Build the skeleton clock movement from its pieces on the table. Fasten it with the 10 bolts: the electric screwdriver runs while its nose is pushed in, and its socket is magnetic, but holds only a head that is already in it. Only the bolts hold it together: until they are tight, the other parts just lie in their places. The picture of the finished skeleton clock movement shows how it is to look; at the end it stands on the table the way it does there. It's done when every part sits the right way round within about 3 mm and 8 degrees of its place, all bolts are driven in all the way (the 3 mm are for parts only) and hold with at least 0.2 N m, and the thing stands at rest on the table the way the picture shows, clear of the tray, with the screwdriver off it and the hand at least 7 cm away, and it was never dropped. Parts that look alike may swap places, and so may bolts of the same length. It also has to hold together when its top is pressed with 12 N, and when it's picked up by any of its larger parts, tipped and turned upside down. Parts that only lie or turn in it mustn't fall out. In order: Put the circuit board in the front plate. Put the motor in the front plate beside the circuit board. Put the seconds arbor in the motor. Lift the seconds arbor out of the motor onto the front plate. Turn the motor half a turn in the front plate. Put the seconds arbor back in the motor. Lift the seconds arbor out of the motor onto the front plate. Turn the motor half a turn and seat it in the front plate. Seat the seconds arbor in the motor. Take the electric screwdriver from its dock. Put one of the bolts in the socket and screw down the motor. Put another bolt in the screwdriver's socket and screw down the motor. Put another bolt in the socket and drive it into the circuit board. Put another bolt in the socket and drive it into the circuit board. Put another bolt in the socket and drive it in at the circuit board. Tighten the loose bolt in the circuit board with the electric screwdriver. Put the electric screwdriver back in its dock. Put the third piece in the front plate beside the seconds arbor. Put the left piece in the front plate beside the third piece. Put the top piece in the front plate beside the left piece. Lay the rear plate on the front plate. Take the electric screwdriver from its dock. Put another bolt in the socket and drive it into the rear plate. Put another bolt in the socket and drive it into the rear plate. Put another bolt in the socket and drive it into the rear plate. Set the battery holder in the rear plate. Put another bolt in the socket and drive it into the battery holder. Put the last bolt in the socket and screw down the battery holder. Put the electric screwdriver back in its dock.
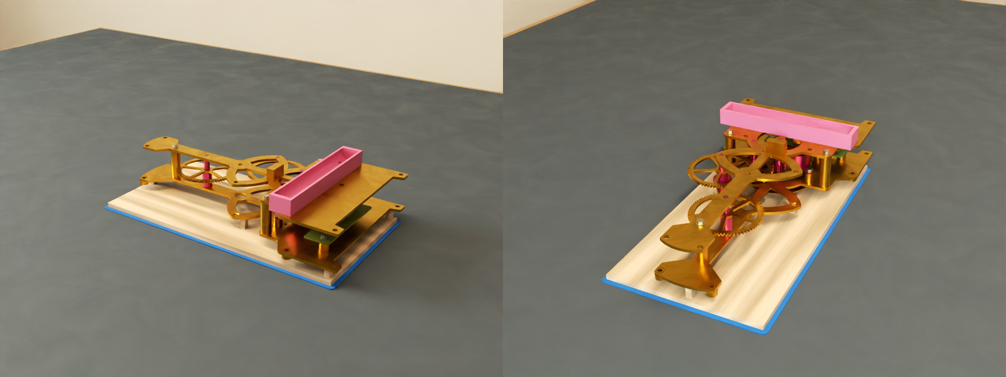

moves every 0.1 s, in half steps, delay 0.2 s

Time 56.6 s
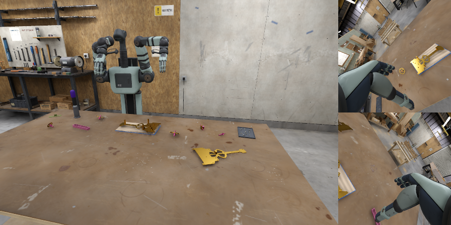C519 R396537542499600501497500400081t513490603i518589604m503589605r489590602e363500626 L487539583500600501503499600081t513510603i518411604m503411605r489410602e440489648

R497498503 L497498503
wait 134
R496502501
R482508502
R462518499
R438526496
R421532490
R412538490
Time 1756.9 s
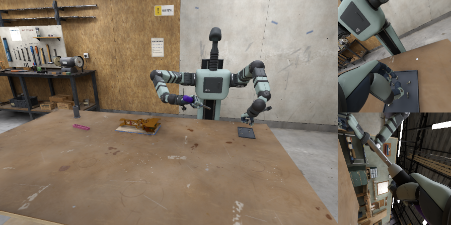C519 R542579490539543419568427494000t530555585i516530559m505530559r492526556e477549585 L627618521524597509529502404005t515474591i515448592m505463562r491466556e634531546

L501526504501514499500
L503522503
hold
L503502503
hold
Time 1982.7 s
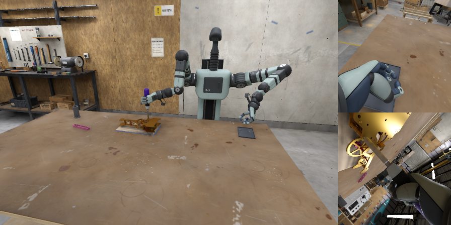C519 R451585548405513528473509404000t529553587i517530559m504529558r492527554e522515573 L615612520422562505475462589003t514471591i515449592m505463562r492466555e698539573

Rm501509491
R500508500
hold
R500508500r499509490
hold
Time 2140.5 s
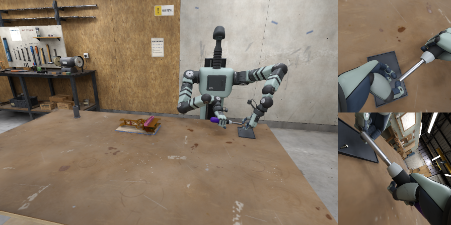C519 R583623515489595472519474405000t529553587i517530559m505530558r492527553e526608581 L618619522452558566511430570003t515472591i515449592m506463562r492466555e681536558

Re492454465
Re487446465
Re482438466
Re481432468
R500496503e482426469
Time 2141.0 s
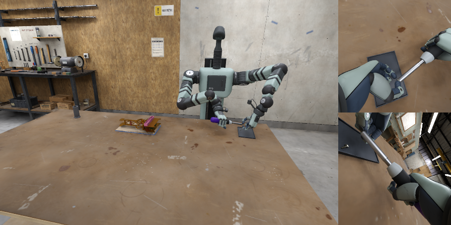C519 R583623515489595472519475405000t529553587i517530559m505530558r492527553e524595573 L618619522452558566511430570003t515472591i515449592m506463562r492466555e681536558

Re487424473
Re491422478
Re497420480
Re502418483
Re508418486
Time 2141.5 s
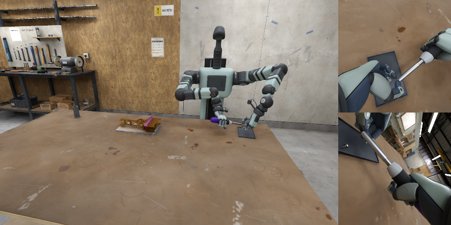C519 R583623515488595472519475405000t529553587i517530559m505530558r492527553e521575566 L618619522452558566511430570003t515472591i515449592m506463562r492466555e681536558

Re515420490 Lt500501499i500500499
R487490502e501440499 L500496500497502497500t500502499i500499499
R469482501 L501494499493502496500
R449466504500502503500 L501492499489502495500
R438450507500502508500e459454516 L504490496487504493500
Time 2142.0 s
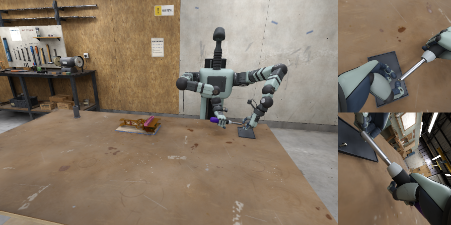C519 R580622515488595472519475405000t529553587i517530559m505530558r492527553e521558565 L619619522453560565511431572005t515473590i515448591m506463562r492466555e681536559

R427448513499502516500 L507490496486504492500
R415456516499502524500 L508490494484504490500
R411462517501502531500e481436523 L510492496484504490500
R411460517501502531500e495412528 L507486493481506490500
R413458522501504531500e499408533 L508486494483506489500
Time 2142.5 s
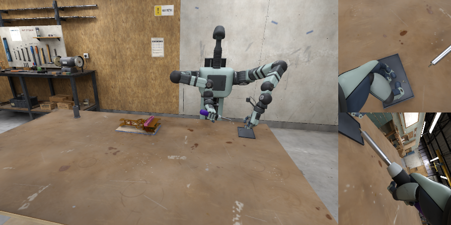C519 R559611518472592472522478405000t529553587i517530559m505530558r492527553e511544570 L621617519461572557509441580005t515474590i515448591m506463562r492466555e681530560

R413458522499504530500e502412538 L507484496484504490500
R411458520499504530500e505418541 L506486494484504490500
R411458520501504531500m500508489e508424544 L507488496484504490500
R413458519501502531500e512430545 L507488493481506490500
R413456522501504531500e509440545 L508490494481506490500
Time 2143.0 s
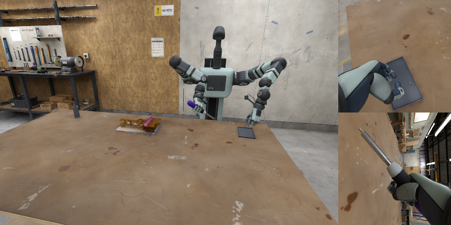C519 R535600523446580473524484404000t529553587i517530559m505530558r492527553e512520581 L623614517470583547508453588005t515474590i515448591m506463562r492466555e680526563

R414456523499504530500r499509492e505454544 L507488493484504490500
R411458523499502530500 L507488496484504490500
R409460523499502530500 L506488494484504490500
R409462526499504530500 L507488496484504490500
R413462524501504531500 L508488494481506490500
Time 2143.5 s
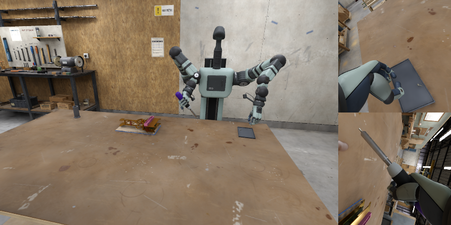C519 R510589529425561475525491404000t529553587i517530559m505530558r492527553e509509593 L626611514479592534508467594005t515474590i515448591m506463562r492466555e680522565

R417462526499504530500 L508488494481506490500
R418464524499504530500 L507490493484504490500
R417468520499502530500e453514538 L507490493484504490500
R413470519499502530500 L507490493484504490500
R410468524498504531500m500508490 L507488493484506490500
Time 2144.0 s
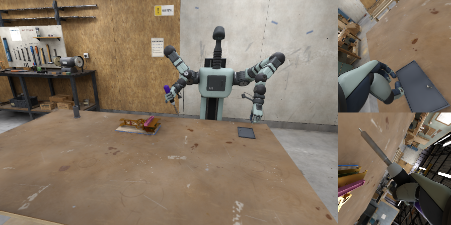C519 R486579535410537477524498403000t529553587i517530559m505530558r492527553e498509604 L628609511489597520510481598005t515474590i515448591m506463562r492466555e679519567

R411462526498504531500e432536585 L508490494481506490500
R413458522499502530500 L510490493481504490500
R430474518501502525500i502508489e463522581 L510490496486504492500
R449496512500502520500e508484527 L507490496489504495500
R473512505500500511500e528468485 L508496494493502496500
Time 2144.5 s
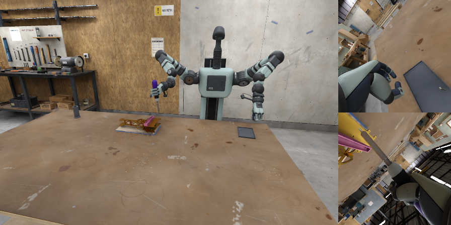C519 R462570541403512479521504402000t529553587i517530559m505530558r492527553e483517627 L630606509498600505514495599005t515474590i515448591m506463562r492466555e678516568

R490520499e530470465 L507498496494502497500
R499518501 L504498499
Ri501508489 L503498503499500499500
hold
hold
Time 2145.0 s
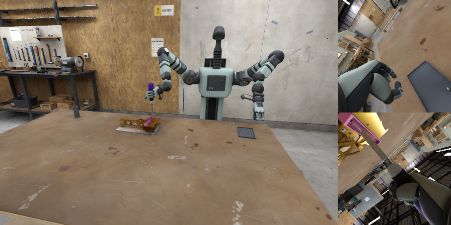C519 R458574541402507479521505402000t529553587i517531559m505530558r492527553e489511622 L631606507500600501515499599005t515474590i515448591m506463562r492466555e678516568

L501498501
Rr500510493
hold
hold
hold
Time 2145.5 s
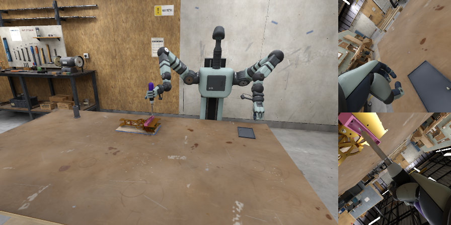C519 R458574541402507479521505402000t529553587i517531559m505530558r493527553e489511622 L631606507501600501515499599005t515474590i515448591m506463562r492466555e678516568

R501496501
Ri501507488
hold
Rr499509492
hold
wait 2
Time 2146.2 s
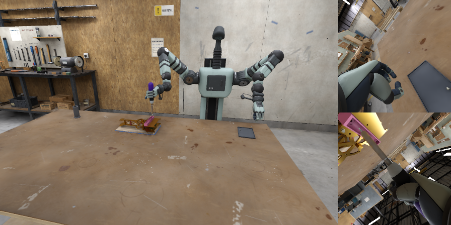C519 R458574541402507479521505402000t529553587i517530559m505530558r492527553e489511622 L631606507501600501515499599005t515474590i515448591m506463562r492466555e678516568

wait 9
R501500501
R497508497
R494516494497502500500
R496518499
R499516501
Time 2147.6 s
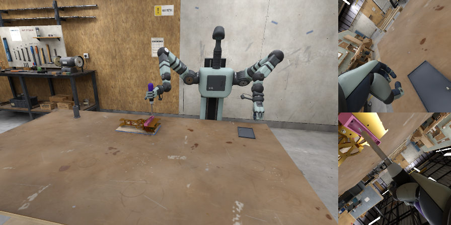C519 R457577540402506480520504402000t529553587i517530559m505530558r492527553e489512619 L631606507501600501515499599005t515474590i515448591m506463562r492466555e678516568

R500508503
R503500503500498500500
hold
Rr499509493
hold
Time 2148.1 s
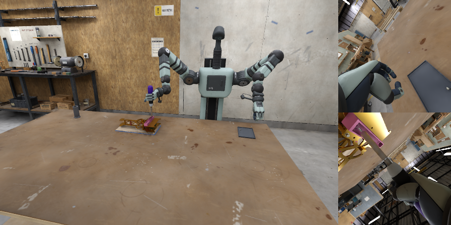C519 R457579540402506479521504402000t529553587i517530559m505530558r492527553e491511615 L631606508501600501515499599005t515474590i515448591m506463562r492466555e678516568

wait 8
Rm500507489
hold
hold
hold
Rr499509492
hold
R500498503
R500502503
hold
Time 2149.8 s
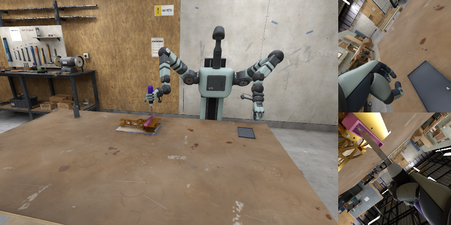C519 R457579540402506479521504402000t529553587i517530559m504529558r492527553e491511615 L631606507501600501515499599005t515474590i515448591m506463562r492466555e678516568

R501500501
R503500503
R501500504m501508490
R501502504
R500502503
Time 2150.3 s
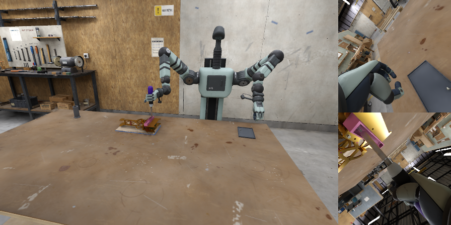C519 R457580540402506479521504402000t529553587i517530559m505530558r492527553e491511614 L631606507501600501515499599005t515474590i515448591m506463562r492466555e678516568

hold
R499500501m500508490
hold
R501500504r500510493
hold
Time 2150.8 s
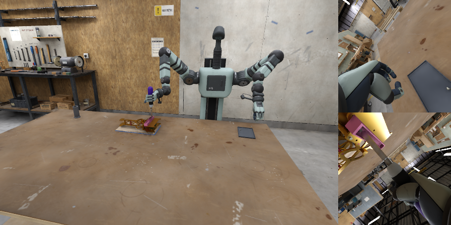C519 R457581540402506479521504402000t529553587i517530559m505530558r492527553e492511612 L631606507501600501515499599005t515474590i515448591m506463562r492466555e678516568

R500500503
R500500503
hold
R503500503
R501500501
